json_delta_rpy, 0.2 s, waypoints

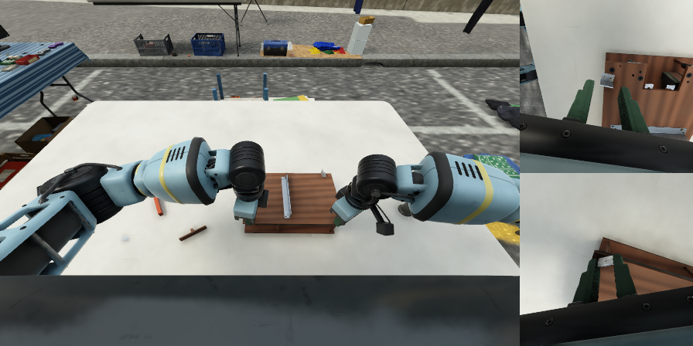R 384 -238 102, 1 -1 -100, -52 85 -1, 19. L 385 26 133, -1 1 -100, 98 -18 -1, 34. Base. Camera 154 0 612, 62 0 -78, 0 -100 0

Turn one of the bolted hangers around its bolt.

{"right": {"position": {"x": 1.0, "y": 1.1, "z": 0.0}, "rotation": {"roll": 0.0, "pitch": 0.0, "yaw": -9.0}, "grip": 0.13}, "left": {"position": {"x": -0.1, "y": 0.1, "z": 0.1}}, "base": {"forward": 0.0, "left": 0.4, "turn_left": 0.0}}
